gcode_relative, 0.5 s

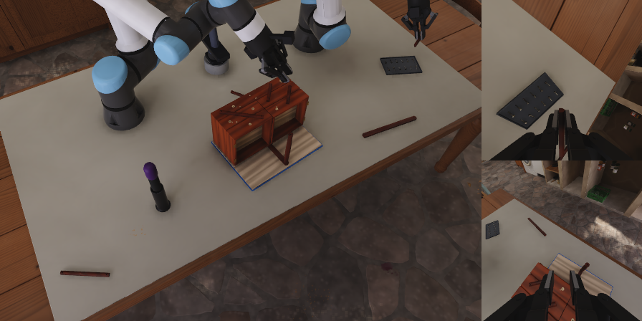R 445 1 341, 43 45 -78, 64 -76 -8, 24. L 360 705 138, 46 8 -88, 77 45 44, 8. Camera 1093 -509 1119, -48 27 -83, 49 87 0

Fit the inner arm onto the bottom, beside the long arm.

T1 G91 G1 X4.2 Y5.0 Z-2.6 A0.3 B-0.4 C-0.2 S23.8
T2 G91 G1 X76.5 Y-76.3 Z31.9 A6.9 B-11.2 C-15.0 S7.8
